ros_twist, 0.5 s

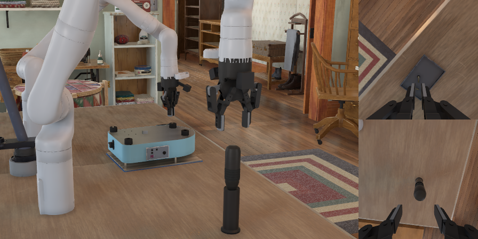R 442 -605 278, 0 0 -100, 99 14 0, 62. L 620 387 79, 3 -3 -100, -73 -68 0, 11. Camera -65 -1671 565, 32 92 -24, 94 -33 1

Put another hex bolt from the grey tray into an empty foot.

right_twist: {linear: {x: 0.000, y: 0.000, z: 0.000}, angular: {x: 0.00, y: 0.00, z: 0.00}}
right_gripper: {position: 0.062}
left_twist: {linear: {x: 0.013, y: -0.015, z: -0.058}, angular: {x: 0.00, y: 0.00, z: 0.02}}
left_gripper: {position: 0.011}
